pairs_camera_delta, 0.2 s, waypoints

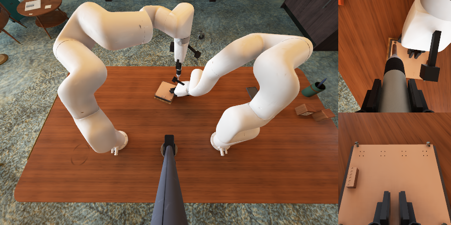R 30 -160 876, -71 -2 71, 40 -83 38, 10. L 61 -292 718, 0 42 91, -27 87 -41, 31. Camera 786, 0 -42 -91

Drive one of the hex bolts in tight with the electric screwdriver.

R: position x=+1 y=+3 z=+3 rotation rx=-0.4 ry=+0.3 rz=-0.1 | L: position x=-1 y=+6 z=+8 grip=-31
